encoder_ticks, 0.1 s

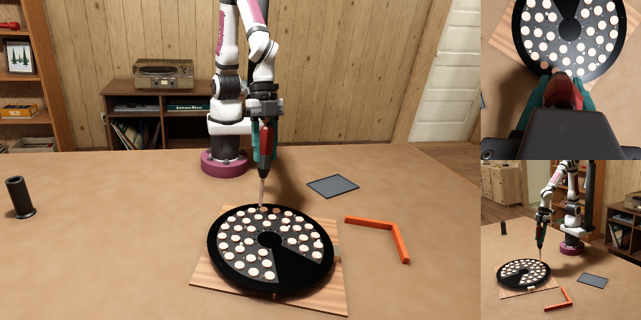R joints -12 -2 133 -12 39 -5, 307 61 194, 26 4 -96, 15 -99 0, 32. Camera 951 -117 520, -88 16 -46, 16 99 4
1910,2026,3564,1911,2492,1995,32

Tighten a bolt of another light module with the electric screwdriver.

1923,2022,3577,1920,2480,1982,20
